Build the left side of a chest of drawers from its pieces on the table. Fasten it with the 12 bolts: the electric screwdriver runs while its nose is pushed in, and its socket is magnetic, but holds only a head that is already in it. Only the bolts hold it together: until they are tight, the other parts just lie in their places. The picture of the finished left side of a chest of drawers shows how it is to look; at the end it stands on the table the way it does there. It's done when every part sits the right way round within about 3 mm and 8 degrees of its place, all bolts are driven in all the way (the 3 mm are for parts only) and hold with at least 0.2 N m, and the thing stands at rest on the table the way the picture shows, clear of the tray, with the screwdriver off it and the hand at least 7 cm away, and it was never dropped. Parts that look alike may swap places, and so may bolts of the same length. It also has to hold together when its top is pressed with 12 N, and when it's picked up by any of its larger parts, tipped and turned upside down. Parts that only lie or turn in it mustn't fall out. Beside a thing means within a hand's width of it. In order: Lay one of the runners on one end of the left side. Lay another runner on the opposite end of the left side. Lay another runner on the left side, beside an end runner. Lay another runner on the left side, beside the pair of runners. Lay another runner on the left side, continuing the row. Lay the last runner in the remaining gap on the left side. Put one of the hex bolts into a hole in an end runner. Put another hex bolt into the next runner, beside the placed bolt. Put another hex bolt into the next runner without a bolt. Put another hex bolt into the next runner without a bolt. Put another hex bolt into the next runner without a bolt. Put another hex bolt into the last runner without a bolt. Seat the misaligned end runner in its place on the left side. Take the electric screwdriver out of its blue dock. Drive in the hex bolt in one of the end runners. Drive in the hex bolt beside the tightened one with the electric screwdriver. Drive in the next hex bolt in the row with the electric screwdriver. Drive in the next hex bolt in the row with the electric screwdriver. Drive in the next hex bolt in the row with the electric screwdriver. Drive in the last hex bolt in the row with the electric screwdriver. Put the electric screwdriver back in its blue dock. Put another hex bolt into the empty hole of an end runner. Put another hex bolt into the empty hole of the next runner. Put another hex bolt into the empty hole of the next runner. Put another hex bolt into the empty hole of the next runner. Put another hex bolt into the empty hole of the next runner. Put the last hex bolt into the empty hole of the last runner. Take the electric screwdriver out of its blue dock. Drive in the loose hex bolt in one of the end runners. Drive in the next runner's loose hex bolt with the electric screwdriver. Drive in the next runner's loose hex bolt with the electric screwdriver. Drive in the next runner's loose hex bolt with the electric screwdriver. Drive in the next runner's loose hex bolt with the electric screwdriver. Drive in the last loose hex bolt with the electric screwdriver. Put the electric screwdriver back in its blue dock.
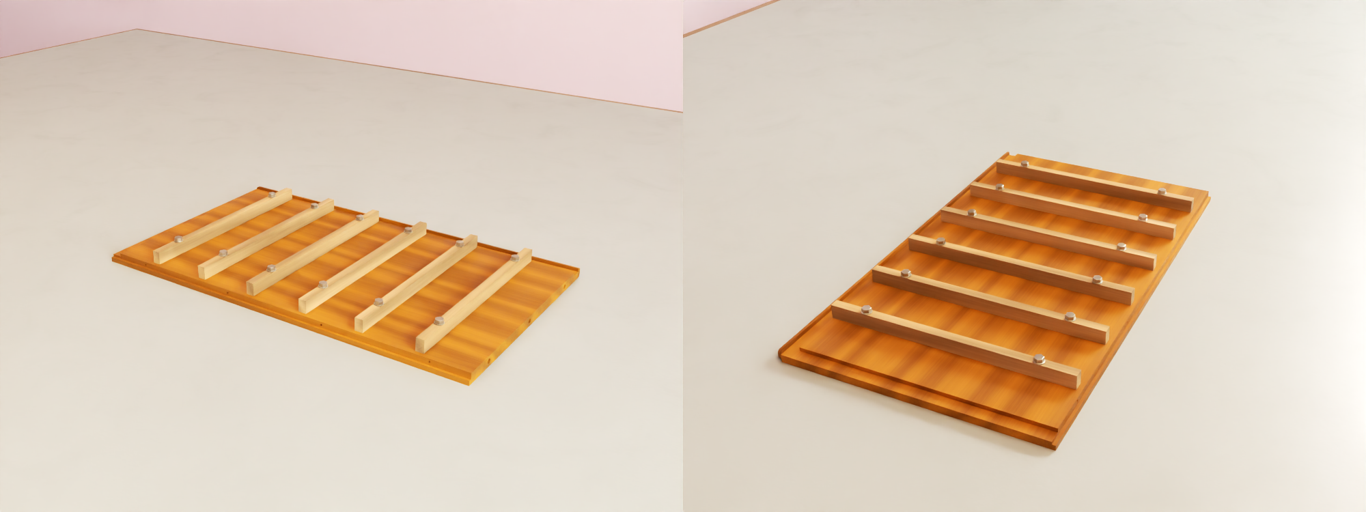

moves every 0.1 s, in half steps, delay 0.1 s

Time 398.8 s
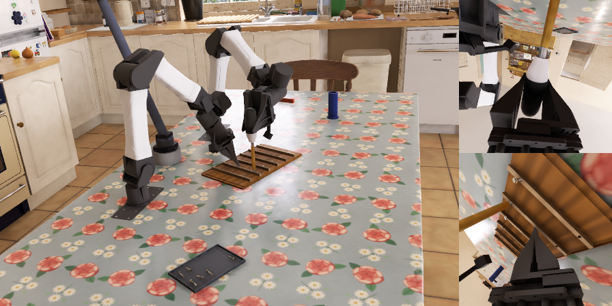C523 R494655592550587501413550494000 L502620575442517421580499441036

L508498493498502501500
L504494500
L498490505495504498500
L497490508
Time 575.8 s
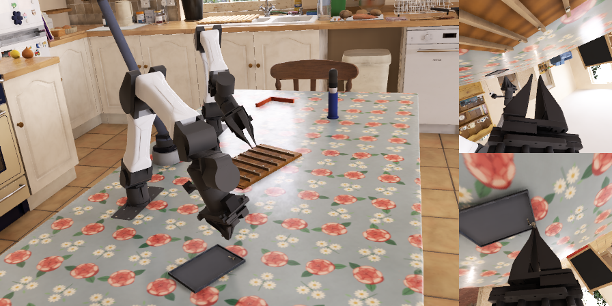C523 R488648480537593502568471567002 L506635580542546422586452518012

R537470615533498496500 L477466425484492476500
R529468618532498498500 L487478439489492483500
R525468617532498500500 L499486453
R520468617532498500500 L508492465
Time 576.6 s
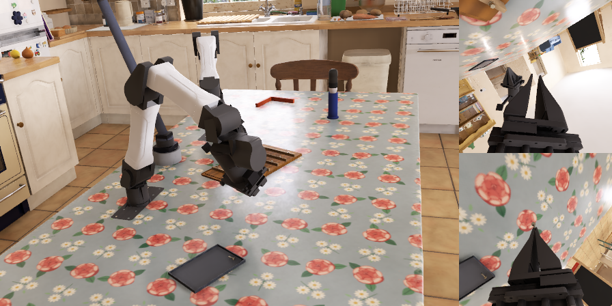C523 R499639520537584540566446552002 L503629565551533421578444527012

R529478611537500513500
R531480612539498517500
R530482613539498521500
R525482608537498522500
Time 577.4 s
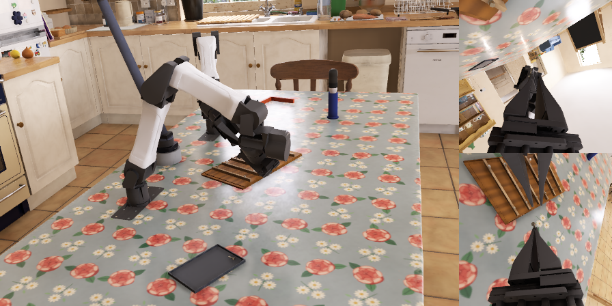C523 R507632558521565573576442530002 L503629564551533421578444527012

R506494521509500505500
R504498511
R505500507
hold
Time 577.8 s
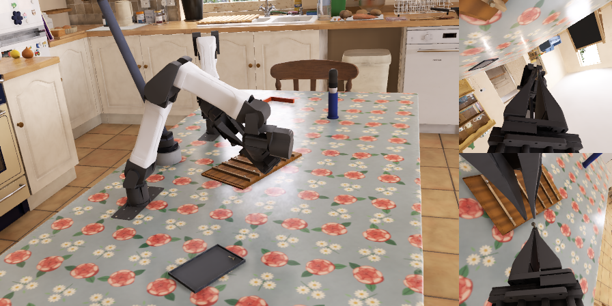C523 R507631561519563575577443528002 L503629564551533421578444527012

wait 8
L504500494
L503498492
L505496490
L508498488
L508498488
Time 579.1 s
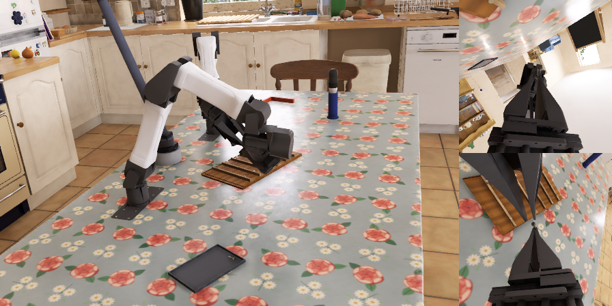C523 R507631561519563575577443528002 L504628563551532421578444528012

L508500488
L509500490
L509502490
L509502494502500499500
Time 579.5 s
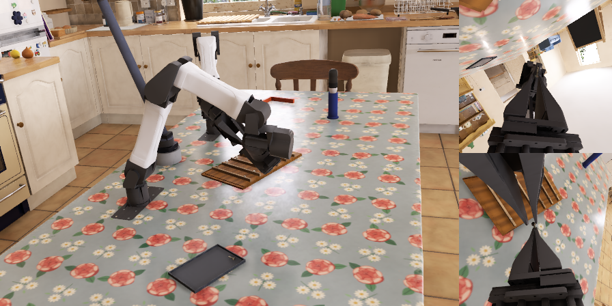C523 R507631561519563575577443528002 L504627562552532421578444528012

L507504495
hold
hold
hold
L503504497502500499497
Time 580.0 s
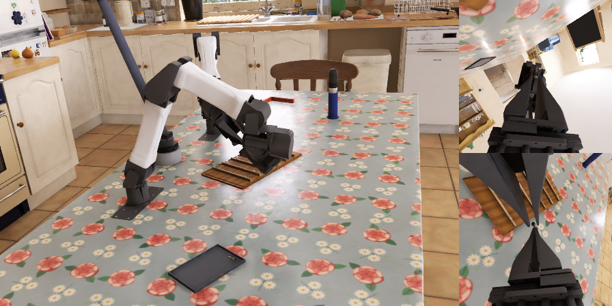C523 R507631561519563575577443528002 L505627562552532421578444528012

hold
L505504496502500499497
hold
hold
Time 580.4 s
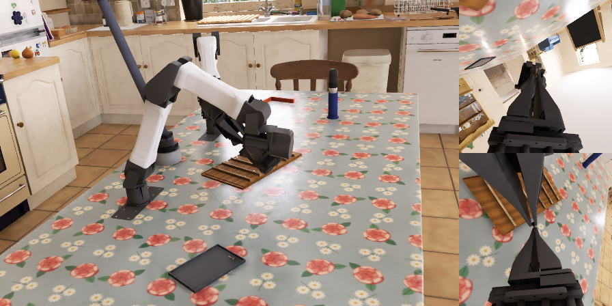C523 R507631561519563575577443528002 L505627562552532421578444528006

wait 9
R504500505503500501515
R504500505503500501510
hold
hold
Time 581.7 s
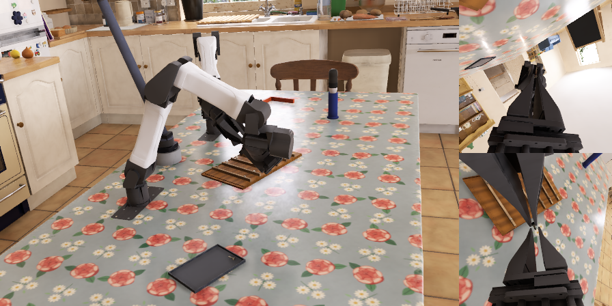C523 R507631561519563575577443528012 L505627562552532421578444528006

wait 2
R504500500 L506504500
R506502489501500502500 L516502513507504502500
R510504481498500501500 L530504533512506504500
R509508484494496502500 L547514559522510506500
R505512491489492504500 L557522579528514511500
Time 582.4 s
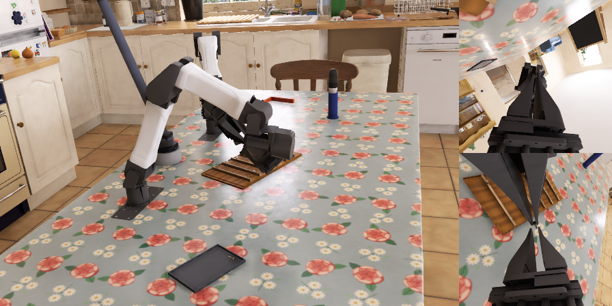C523 R508631560518563575577443529012 L508629564550537421579444524006

R500512511479488506500 L554532595530518516500
R492512529471486507500 L546538606530520522500
R481518550466482511500 L532542619528520528500
R474518555463482510500 L521540623525518531500
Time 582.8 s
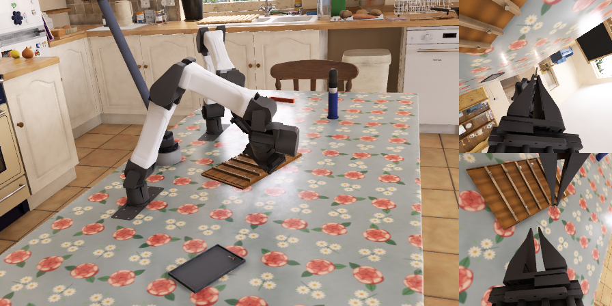C523 R508634563509573567578453541012 L518635581537555425586449505006

R474516553462484506500 L507538626521518532500
R475514551461486505500 L494532627518516536500
R479514549460488503500 L479528622513514538500
R478514547460490501500 L468524616508512542500
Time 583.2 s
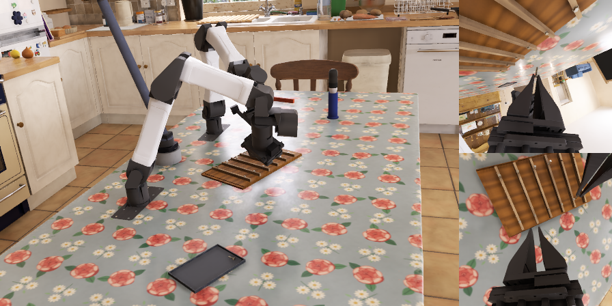C523 R504638573499587549576469557012 L520641603516570431594468490006

R478512543460490496500 L456518607502512542500
R479512540463492493500 L451512594499508541500
R483514539463492489500 L451510573496506534500
R485516538462492485500 L458514547495504526500
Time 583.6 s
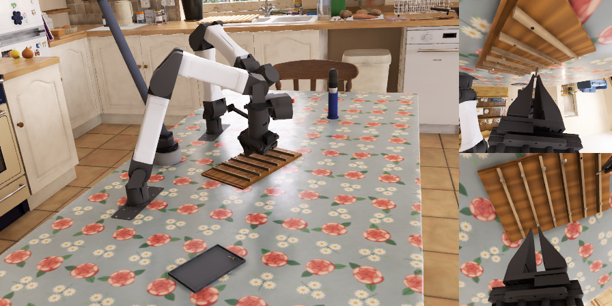C523 R501641581499596526572483567012 L514644621495573431598492483006

R485520538460494481500 L468522523498502516500
R486520540463496478500 L477526507
R488518541466496473500 L487522499
R491514542467496470500 L487516494
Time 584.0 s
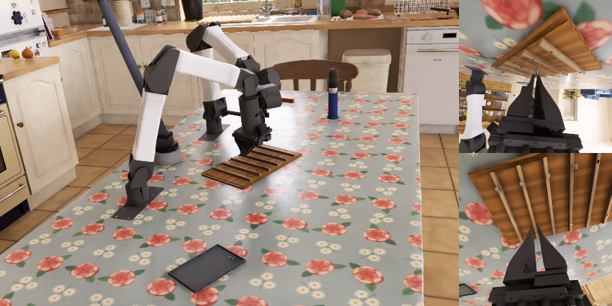C523 R498646589509600503569492572012 L510648625488571430599499483006

R493510542470496467500 L489514494
R493504542473498465500 L490514495
R492500540480498465500 L492514497
R491496536485500467500 L493512498
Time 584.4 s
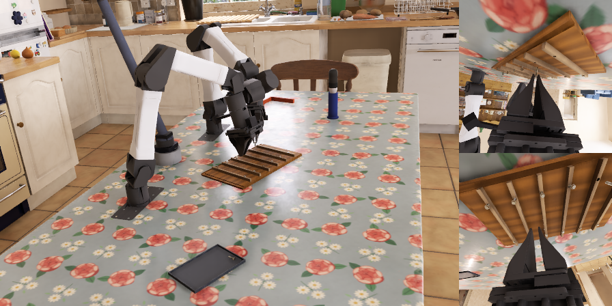C523 R497648597528595485566492575012 L509649624488570430598499482006

R491494527489500472500
R495494519492500480500 L496510500
R498494512
hold
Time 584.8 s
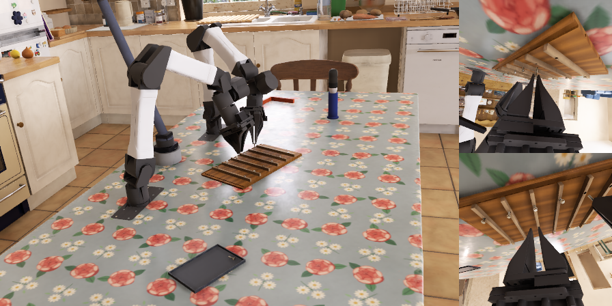C523 R496648602542588479564488576012 L508650624487570430598500482006

R499496503500500496500
hold
hold
hold
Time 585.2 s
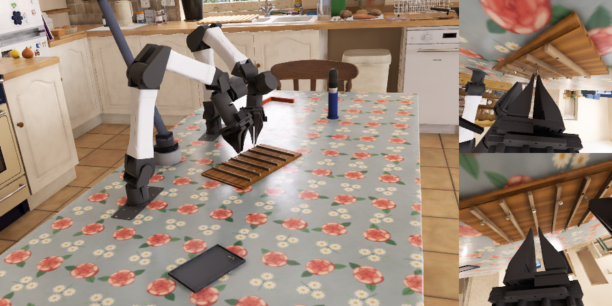C523 R496648603543588479564487576012 L508650624487570430598500482006

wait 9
R500496500499500498518
R508498493500500500500
R518504480500502504500 L498510501
R531504460497502510500 L496512501
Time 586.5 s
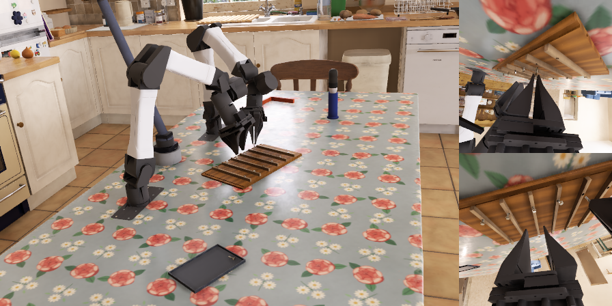C523 R496648602542588479563488577030 L508650624487570430598500482006

R547502439496504512500 L494514502
R550500420495504515500 L494514502
R547500411496504517500 L496514501
R540500405498504518500
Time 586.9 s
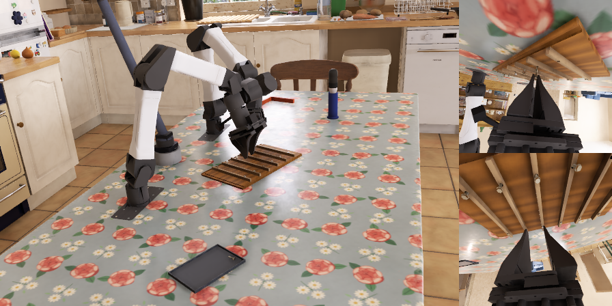C523 R505648588534591475566496575030 L507651624487570430598500482006

R538500401500504517500
R534500396500504517500
R527500393502504516500
R519502391503504518500
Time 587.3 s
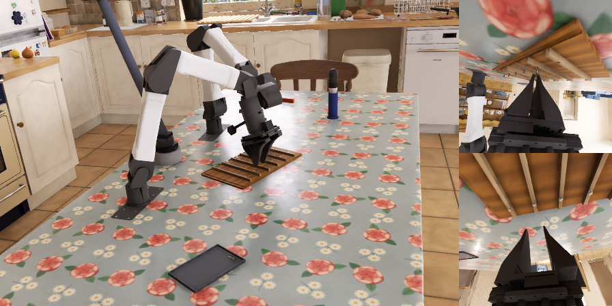C523 R511648569525593474569503573030 L507651624487570430598500482006

R515500391504502516500
R511500390506502515500
R504498389506502515500
R496500387508504514500
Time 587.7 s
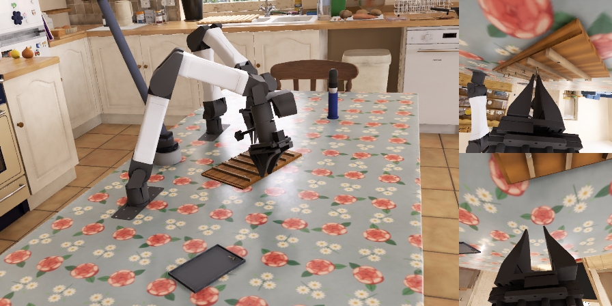C523 R513647548516596475570507571030 L507651624487570430598500482006

R491500385509504512500
R485500386509504512500
R481498387511502511500
R476500389510502509500
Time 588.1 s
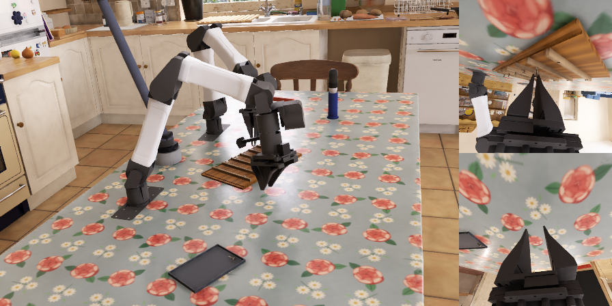C523 R511647526508597479571509570030 L507651624487570430598500482006

R471502389512502508500
R464506392512504508500
R458510394513504506500
R449508398512502504500
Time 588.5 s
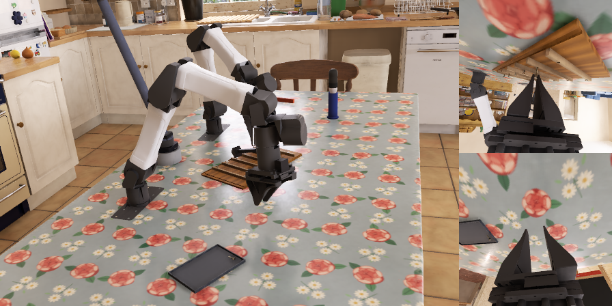C523 R505647506504599485572508569030 L507651624487570430598500482006

R443504398512502504500
R439502399512502502500
R435502401513504501500
R432506409513504499500
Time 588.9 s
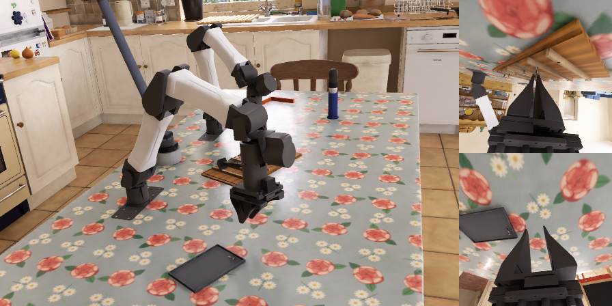C523 R493647487502600491573505568030 L507651624487570430598500482006

R434512419513502499500
R443522438510502498500
R460534460508500499500
R484536481506500500500
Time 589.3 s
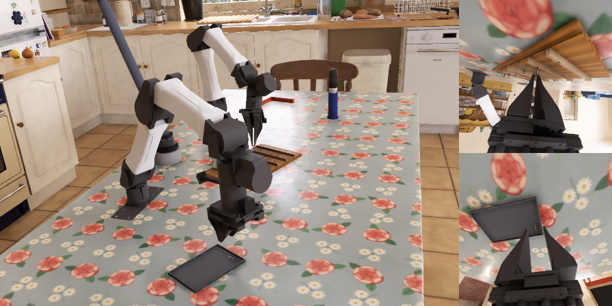C523 R483650474503600496574501567030 L507651624487570430598500482006

R501538497
R505532507
R505526507
hold
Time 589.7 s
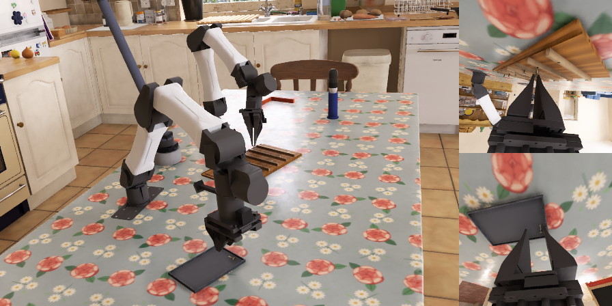C523 R483653473503600496574500567030 L507651624487570430598500482006

hold
R503514507503500501500
hold
hold
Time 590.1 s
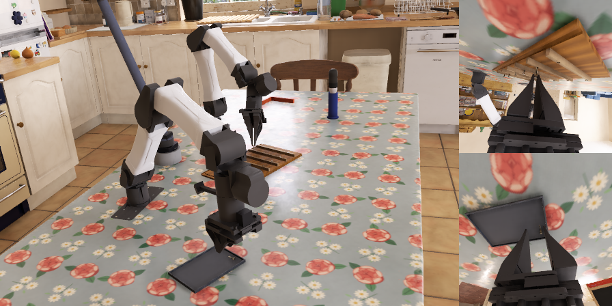C523 R483654473503600497574500567030 L507651624487570430598500482006

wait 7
R505510507503500501479
R505512507503498501500 L498508501
R505514507 L498510501
R504518505501498502500 L498512501
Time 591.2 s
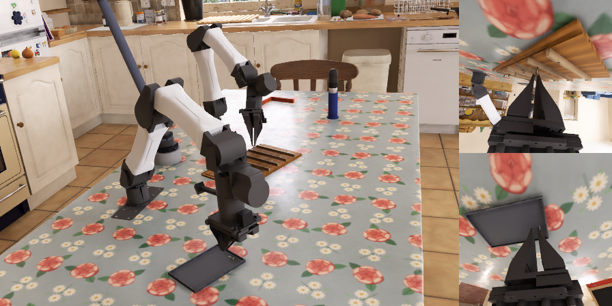C523 R483654473503600497574500567008 L507651624487570430598500482006

R507520506 L499512503
R507522506 L499512503
R505522507
R504522505 L498510501
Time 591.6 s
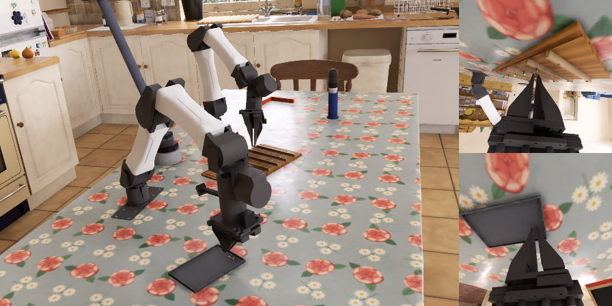C523 R484656474503600496573500568008 L507652624487570430598500482006

R504522505
hold
hold
hold
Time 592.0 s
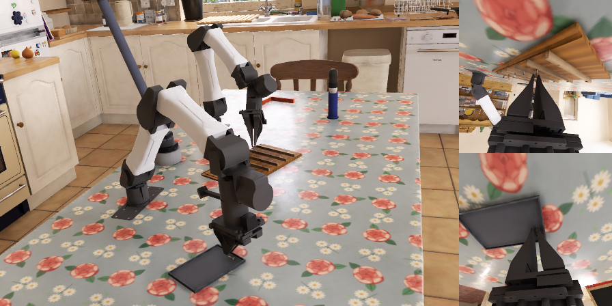C523 R485657473504600496573500568008 L508652624487570430598500482006

hold
R500514506503500503500
hold
R500516506 L499510503
R502518506 L498512501
R501522504 L498514501
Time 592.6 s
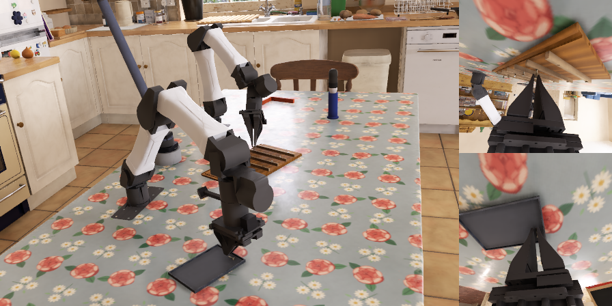C523 R485657473503600496573500568008 L507653624487570430598500482006

R500524504 L498512501503500501504
R498522507
R500520506
R500518506
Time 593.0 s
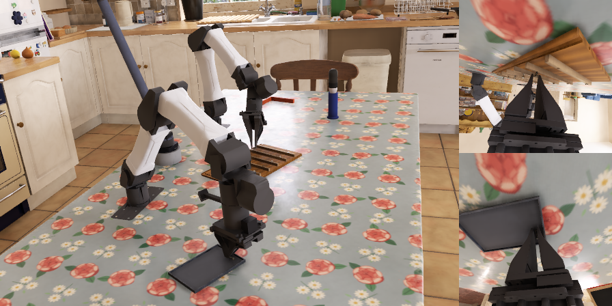C523 R485659473503600497573500568008 L507654624487570430598500482010

hold
hold
hold
L500504500
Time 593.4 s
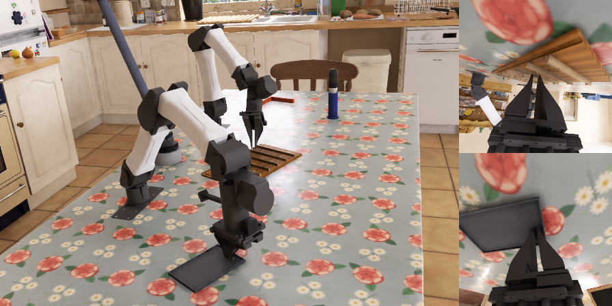C523 R485659473503600497573500568008 L507654624487570430598500482010

L500502500500500500505
L503494497499500498500
L504484494499500496500
L507472495
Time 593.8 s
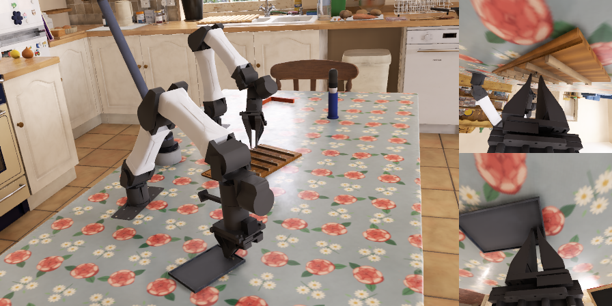C523 R485659473503600497573500568008 L507654624487570430598500482015

L507460495496500495500
L507454495
L505456496
L503470497
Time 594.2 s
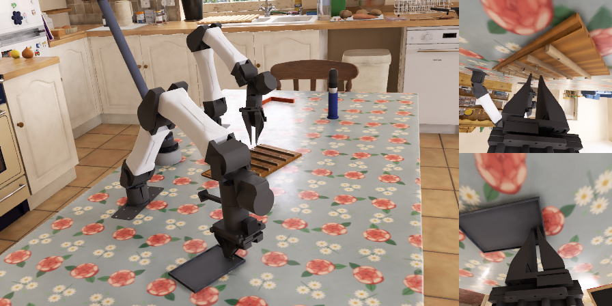C523 R485659473503600497573500568008 L508648624488570430598499482015

hold
L502490499
hold
hold
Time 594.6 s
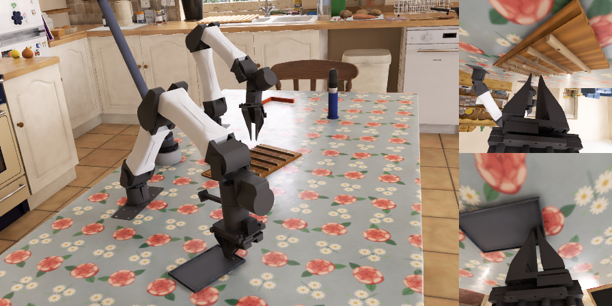C523 R485659473503600497573500568008 L508647624488570430598499482015

hold
hold
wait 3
R500516506503500501497
hold
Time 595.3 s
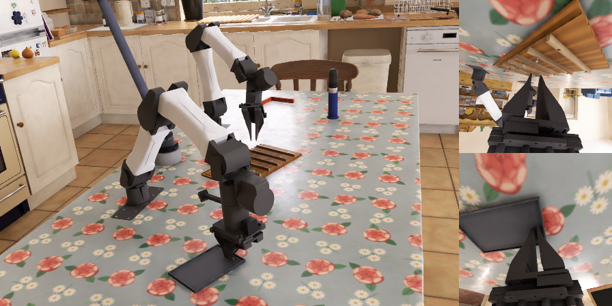C523 R485659473503600497573500568008 L508647624488570430598499482015

hold
hold
hold
R500516506503500501497
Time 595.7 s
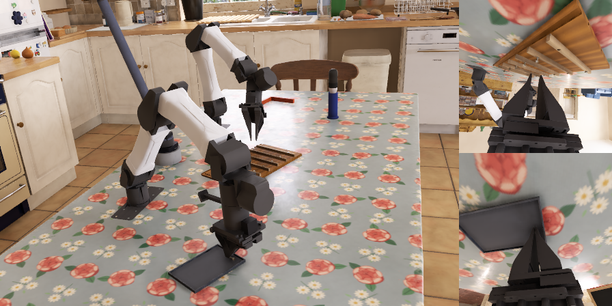C523 R485659473503600496573500568002 L508647624488570430598499482015

hold
hold
R500516506503500501505
hold
L503490497499500498497
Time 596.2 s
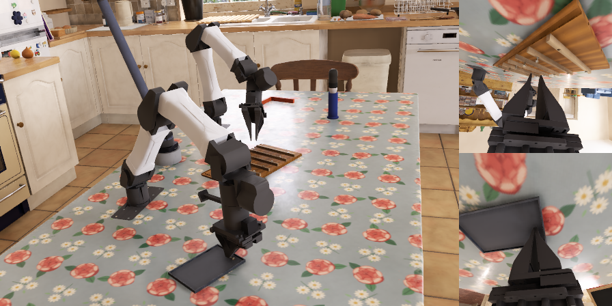C523 R485659473503600497573500568002 L508647624488570430598499482015

R503500503500500500500 L500488489496502501507
R506478498497500497500 L497488475494504507500
R511456500496498495500 L492482452491508514500
R515440505497494493500 L487474430487514522500
